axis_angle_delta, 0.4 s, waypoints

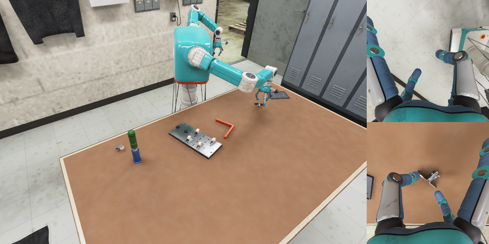R 504 -281 63, 0 -1 -100, -97 25 0, 42, tips 0 -28 123, 96 0 108, 0 28 123, -96 0 109. L 315 498 91, 2 0 -100, 65 -76 1, 42, tips 0 28 124, 96 0 108, 0 -28 123, -92 0 112. Base. Camera -141 -1484 895, 5 76 -65, 100 -6 0

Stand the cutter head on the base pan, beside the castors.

right position: -0.1 -0.1 -0.5; rotation: 0.54 -0.84 0.01 0.2; gripper: 4.2; thumb: 0.0 0.0 0.0; index: 0.0 0.0 0.0; middle: 0.0 0.0 0.0; ring: 0.0 0.0 0.0
left position: 0.1 0.0 0.0; thumb: 0.0 0.0 0.0; index: 0.0 0.0 0.0; middle: 0.0 0.0 0.0; ring: -0.4 0.0 -0.4
base: 0.0 0.0 0.0
